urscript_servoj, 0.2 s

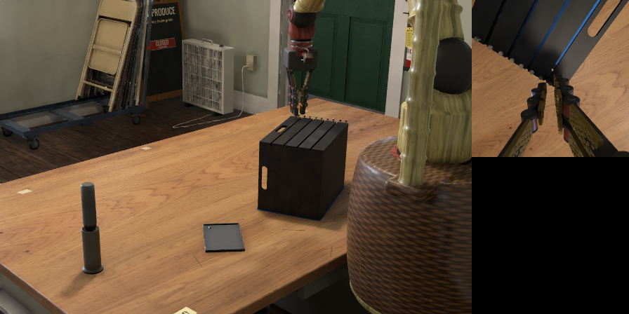R joints 22 26 31 78 0 45 10, 620 -236 227, -1 0 -100, 53 85 0, 12. Torso joints 311. Base. Camera -644 1264 778, 67 -66 -34, -70 -72 1
servoj([0.3836, 0.4561, 0.5358, 1.3624, 0.0074, 0.7863, 0.1691])
rq_move(232)
set_torso([0.311])
set_base([0.000, 0.000, 0.0000])

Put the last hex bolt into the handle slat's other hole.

servoj([0.3577, 0.4153, 0.5377, 1.3938, 0.0070, 0.7956, 0.1300])
